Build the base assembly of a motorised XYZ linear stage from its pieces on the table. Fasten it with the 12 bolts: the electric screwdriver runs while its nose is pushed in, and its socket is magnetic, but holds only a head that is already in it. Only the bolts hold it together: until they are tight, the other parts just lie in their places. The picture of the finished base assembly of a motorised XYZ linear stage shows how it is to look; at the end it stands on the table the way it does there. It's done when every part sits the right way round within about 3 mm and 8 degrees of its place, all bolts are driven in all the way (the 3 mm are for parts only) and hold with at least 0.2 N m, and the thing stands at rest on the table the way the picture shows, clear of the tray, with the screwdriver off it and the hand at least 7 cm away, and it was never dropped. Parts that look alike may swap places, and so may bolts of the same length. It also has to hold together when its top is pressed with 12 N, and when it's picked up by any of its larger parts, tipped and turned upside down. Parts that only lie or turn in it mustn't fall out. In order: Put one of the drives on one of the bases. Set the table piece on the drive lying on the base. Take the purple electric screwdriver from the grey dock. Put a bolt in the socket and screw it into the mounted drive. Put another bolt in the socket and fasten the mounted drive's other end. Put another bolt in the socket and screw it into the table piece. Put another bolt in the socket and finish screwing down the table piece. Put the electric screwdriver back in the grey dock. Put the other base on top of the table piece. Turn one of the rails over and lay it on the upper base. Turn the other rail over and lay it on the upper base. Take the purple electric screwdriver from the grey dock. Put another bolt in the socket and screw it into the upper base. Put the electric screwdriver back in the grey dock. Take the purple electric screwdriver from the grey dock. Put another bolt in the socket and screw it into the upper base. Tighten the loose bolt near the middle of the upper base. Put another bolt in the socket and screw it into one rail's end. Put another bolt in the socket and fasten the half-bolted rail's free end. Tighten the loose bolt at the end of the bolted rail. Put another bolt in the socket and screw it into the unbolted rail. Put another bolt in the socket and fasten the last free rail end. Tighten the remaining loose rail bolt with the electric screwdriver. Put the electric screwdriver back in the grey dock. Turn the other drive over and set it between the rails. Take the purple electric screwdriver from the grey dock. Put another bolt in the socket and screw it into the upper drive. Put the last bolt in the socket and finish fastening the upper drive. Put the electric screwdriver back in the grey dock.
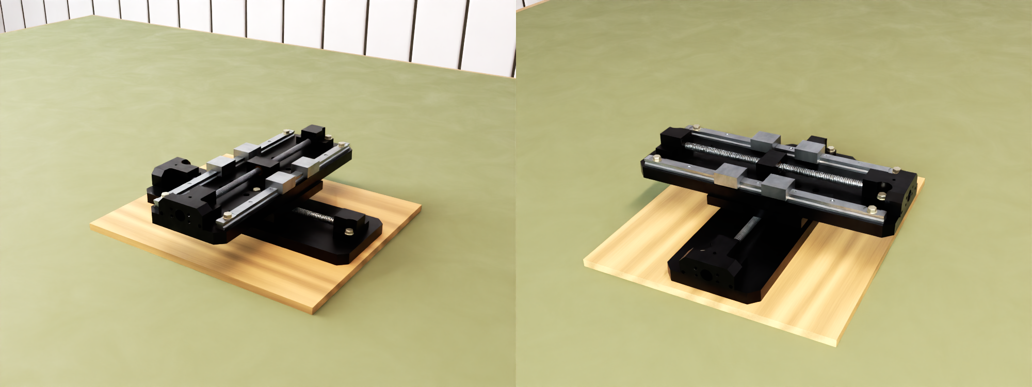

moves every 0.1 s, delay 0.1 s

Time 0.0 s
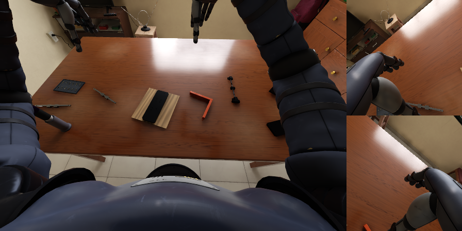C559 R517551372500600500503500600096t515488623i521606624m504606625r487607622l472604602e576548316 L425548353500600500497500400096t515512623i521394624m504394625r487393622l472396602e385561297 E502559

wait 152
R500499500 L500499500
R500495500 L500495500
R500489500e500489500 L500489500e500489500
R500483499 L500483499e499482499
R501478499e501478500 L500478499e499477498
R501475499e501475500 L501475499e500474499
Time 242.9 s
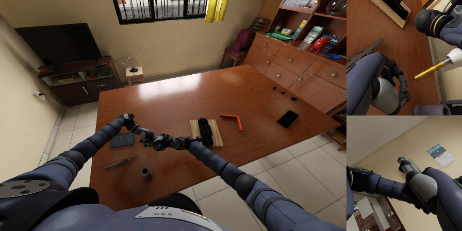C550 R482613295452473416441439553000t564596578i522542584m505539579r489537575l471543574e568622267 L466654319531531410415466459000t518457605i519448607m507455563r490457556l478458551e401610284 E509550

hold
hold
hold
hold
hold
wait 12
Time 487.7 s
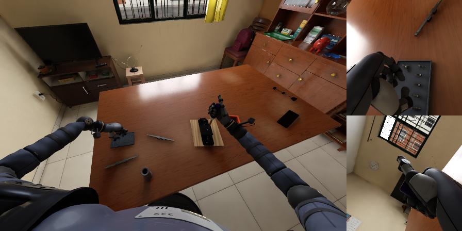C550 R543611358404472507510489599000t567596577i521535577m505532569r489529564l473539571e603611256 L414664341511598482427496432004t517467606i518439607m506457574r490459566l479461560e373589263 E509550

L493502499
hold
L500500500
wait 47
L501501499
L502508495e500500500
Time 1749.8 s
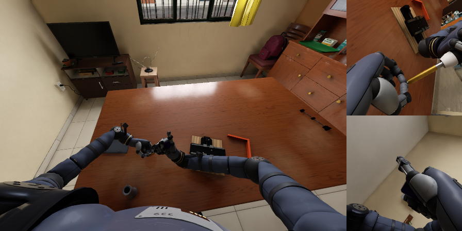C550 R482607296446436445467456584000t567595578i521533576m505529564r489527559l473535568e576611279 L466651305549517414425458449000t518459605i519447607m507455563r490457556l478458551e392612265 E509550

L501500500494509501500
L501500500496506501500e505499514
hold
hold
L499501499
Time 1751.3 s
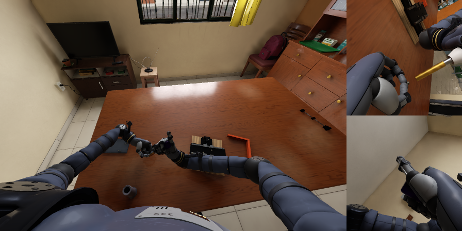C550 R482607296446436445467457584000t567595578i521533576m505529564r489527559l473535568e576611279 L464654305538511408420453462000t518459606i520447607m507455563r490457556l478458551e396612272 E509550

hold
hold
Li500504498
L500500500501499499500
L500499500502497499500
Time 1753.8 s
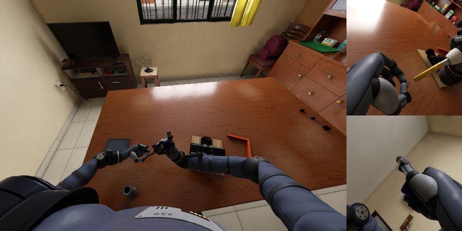C550 R482607296446436445467456584000t567595578i521533576m505529564r489527559l473535568e576611279 L465654307588540474474496404000t518460606i519447608m507455563r490457556l478458551e387608227 E509550

L500499499507490499500
L500499499507490499500
L500500499507490499500
L501500499507490499500
L501499499506491499500
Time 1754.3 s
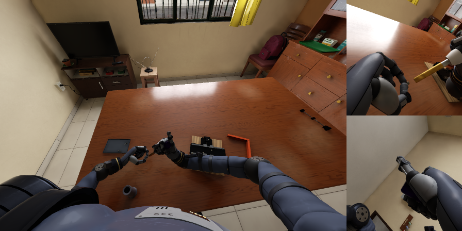C550 R482607296446436445467456584000t567595578i521533576m505529564r489527559l473535568e576611279 L465653307592540497493509401000t518460606i519447608m507455563r490457556l478458551e397612213 E509550

L501499498506492499500
L501500499505493499500
L501500499504494499500
L500500499504495499500
L500500499503496500500
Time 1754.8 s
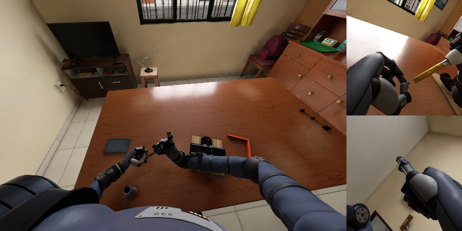C550 R482607296446436445467456584000t567595578i521533576m505529564r489527559l473535568e576611279 L465653307591538514507519402000t518460606i519447608m507455563r490457556l478458551e409614204 E509550

L500500500502497500500
hold
hold
hold
hold
Lt501495496
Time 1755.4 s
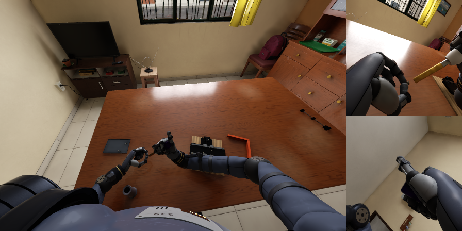C550 R482607296446436445467456584000t567595578i521533576m505529564r489527559l473535568e576611279 L465653307591537520512522403000t518460606i519447608m507455563r490457556l478458551e414615202 E509550

hold
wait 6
Li501504498
hold
hold
Lt500494497
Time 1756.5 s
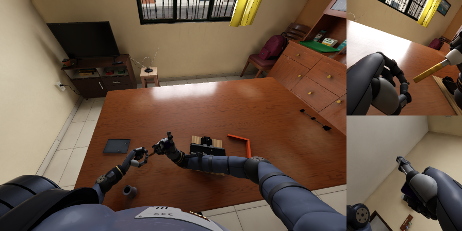C550 R482607296446436445467456584000t567595578i521533576m505529564r489527559l473535568e576611279 L465653307591537520512522403000t518460605i519447607m507455563r490457556l478458551e414615202 E509550

hold
hold
hold
hold
hold
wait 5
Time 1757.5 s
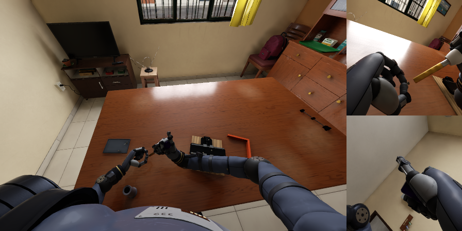C550 R482607296446436445467456584000t567595578i521533576m505529564r489527559l473535568e576611279 L465653307591537520512522403000t518459606i519447607m507455563r490457556l478458551e414615202 E509550

hold
hold
hold
hold
hold
hold
Lt501495497
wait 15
Lt502495497
L500499499500500499500
L501499499500501497500
L502499498501501495500
L502498499502502494500
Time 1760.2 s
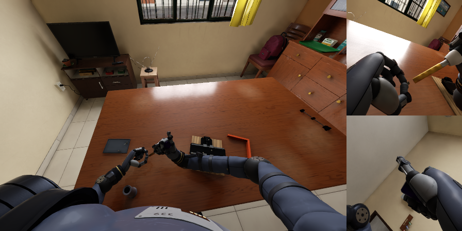C550 R482607296446436445467456584000t567595578i521533576m505529564r489527559l473535568e576611279 L465653307591536519512522403000t518460606i519447607m507455563r490457556l478458551e414615202 E509550

L502498499503503494500
L502497500503503495500
L501497500503502495500
L501498500
L502499500501501498500
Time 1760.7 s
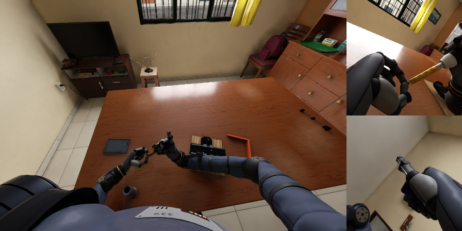C550 R482607296446436445467457584000t567595578i521533576m505529564r489527559l473535568e576611279 L466651307595525517510526404000t518460606i519447607m507455563r490457556l478458551e418618203 E509550

L502498500
hold
L501499500
hold
L502499500
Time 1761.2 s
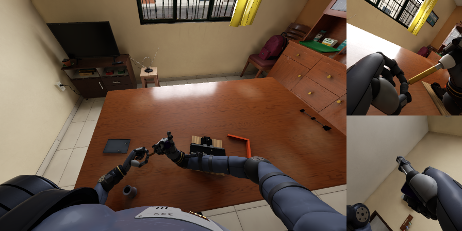C550 R482607296446436445467456584000t567595578i521533576m505529564r489527559l473535568e576611279 L467651307596524516510526404000t518460606i519447607m507455563r490457556l478458551e419619204 E509550

hold
L502500501
hold
L500499500498499503500
L499499499497498505500e489494495
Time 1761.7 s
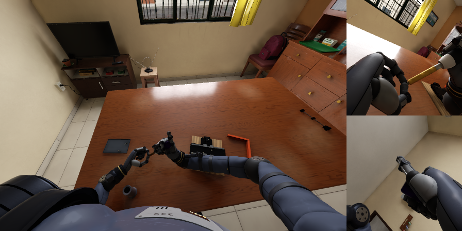C550 R482607296446436445467456584000t567595578i521533576m505529564r489527559l473535568e576611279 L468651307596523516510526404000t518460606i519447607m507455563r490457556l478458551e419619204 E509550

L500499499497497506500
L500499499497497506500
L500498499496497505500
L500498499497498505500
L500498499498500503500
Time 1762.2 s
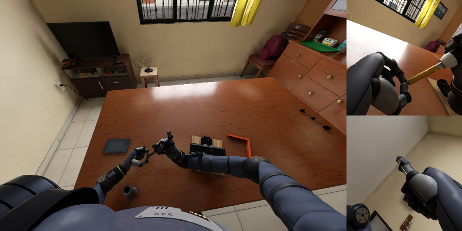C550 R482607296446436445467456584000t567595578i521533576m505529564r489527559l473535569e576611280 L467651307592534519512521403000t518460606i519447607m507455563r490457556l478458551e414615201 E509550

L500499500497503501500
L500499500496505500500
L500499501496506501500
L500499501495507501500
L500499501494508501500
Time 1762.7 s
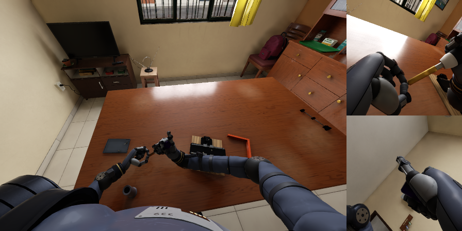C550 R482607296446436445467457584000t567595578i521533576m505529564r489527559l473535568e576611279 L467650307592538511505516401000t518460606i519447608m507455563r490457556l478458551e405613205 E509550

L500500501494509501500
L501500501494510501500
L501500501494509501500
L500499501494509501500
L500499501494509501500e481492525
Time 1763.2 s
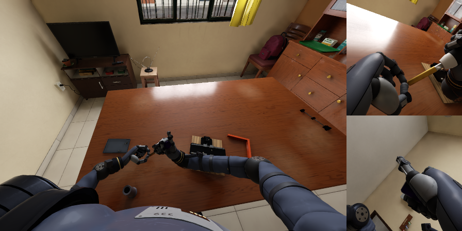C550 R482607296446436445467457584000t567595578i521533576m505529564r489527559l473535568e577611279 L467650306592539492489505401000t519460606i519447608m507455563r490457556l478458551e393610216 E509550

L500500501494509501500
L500500501494509501500
L501500500494509501500
L501500500494509501500
L501500500494509501500
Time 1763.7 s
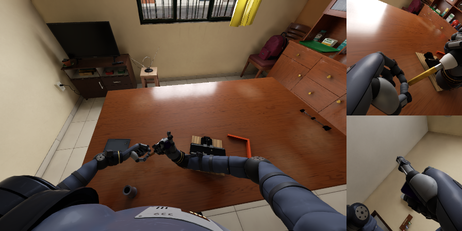C550 R482607296446436445467457584000t567595578i521533576m505529564r489527559l473535568e577611279 L467651306588538472473493404000t519460606i519447608m507455563r490457556l478458551e385607229 E509550

L501500501494509501500
L501500501494509501500t500495497
L500500501494509501500
L501500500494509501500
L501500500494509501500
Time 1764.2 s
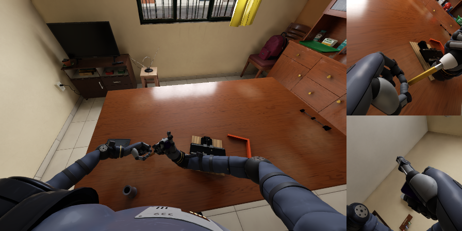C550 R482607296446436445467457584000t567595578i521533576m505529564r489527559l473535568e577611279 L467651306581535454457482411000t519460606i519447608m507455563r490457556l478458551e382606240 E509550

L501500501494510501500
L501499501494510501500
L501499501494509501500
L501500500494509501500
L501500500495509501500
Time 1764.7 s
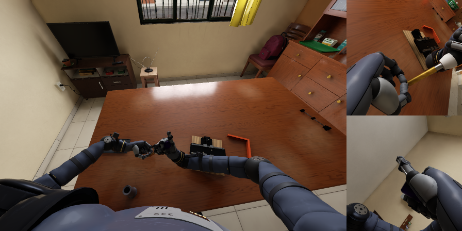C550 R482607296446436445467457584000t567595578i521533576m505529564r489527558l473535568e576611279 L467650306571530437443472423000t518460606i519447608m507455563r490457556l478458551e383607250 E509550

L501500500495509501500
L501500500494509501500
L501500500494509501500
L502500500494509501500
L502500500494509501500
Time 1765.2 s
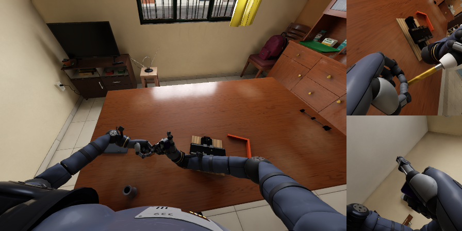C550 R482607296446436445467457584000t567595578i521533576m505529564r489527558l473535568e576611279 L467650305559523423432464437000t518459606i519447608m507455563r490457556l478458551e387609260 E509550

L502500500494509501500
L501500500494509501500i500504497
L501500500494510501500
L501500500494510501500i501504497
L502500501495508501500
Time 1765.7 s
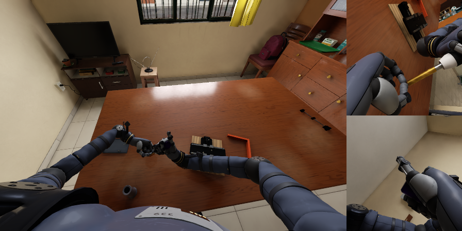C550 R482607296446436446467457584000t567595578i521533576m505529564r489527558l473535568e577611279 L467650305545514412423456454000t518459605i519447607m507455563r490457556l478458551e392611269 E509550

hold
hold
L499501499
L498502499
L498503499t501494497
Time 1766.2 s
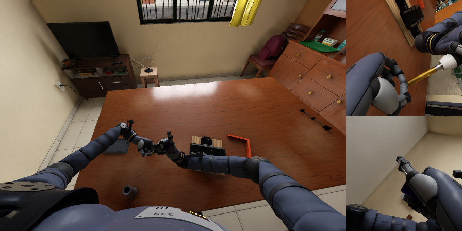C550 R482607296446436445467457584000t567595578i521533576m505529564r489527558l473535568e576611279 L467650305538510408420454462000t518459605i519447607m507455563r490457556l478458551e395611273 E509550

L498504500
L497504500i501505498
L496505500
L496505500
L498504500i500505497
